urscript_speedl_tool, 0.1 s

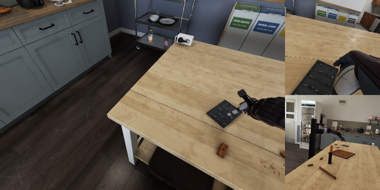R 384 452 344, -24 90 36, 83 -1 56, 58, tips 13 -9 103, 13 86 105, 5 37 62, -8 34 56, -18 33 50. Base. Head 16 47. Camera 1303, 0 73 68, 100 0 0

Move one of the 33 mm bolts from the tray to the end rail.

speedl(in_tool([-0.032, -0.003, 0.060, 0.02, 0.00, -0.04]), a=5)
rq_move(128)
set_thumb([0.000, 0.044, -0.052])
set_index([0.000, -0.030, -0.044])
set_middle([0.000, 0.000, 0.000])
set_ring([0.000, 0.000, 0.000])
set_little([0.000, 0.000, 0.000])
set_base([0.000, 0.000, 0.00])
set_head([0.00, 0.00])
